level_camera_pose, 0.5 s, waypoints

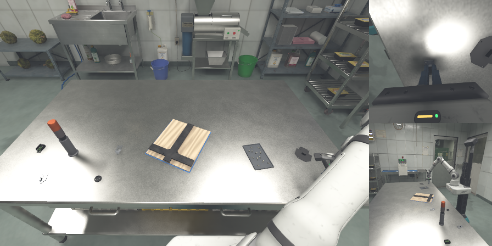R 604 714 395, 0 100 1, 14 -1 99, 7. Base. Head 0 43. Camera 731, 0 69 73, 100 0 0
R651678349500600501514499599007 B500500500 E500500

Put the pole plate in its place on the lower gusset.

R651676349500600501514499599000
